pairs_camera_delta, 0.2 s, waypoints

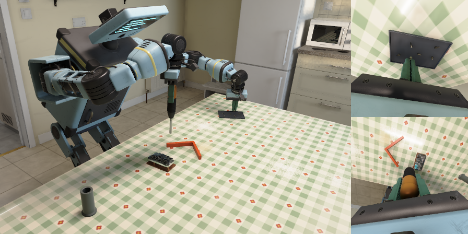R -15 -76 1114, -4 91 41, -11 41 -91, 34. L 343 -50 1656, 0 78 63, -99 -7 8, 2. Base. Camera 1429, 3 -91 -41

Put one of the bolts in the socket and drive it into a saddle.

R: position x=-1 y=-1 z=+0 rotation rx=+0.0 ry=+0.3 rz=+0.1 grip=-34 | L: position x=-49 y=+5 z=-63 rotation rx=-6.5 ry=+0.2 rz=+4.8 grip=-1 | base forward=+0 left=+0 turn_left=+0.0
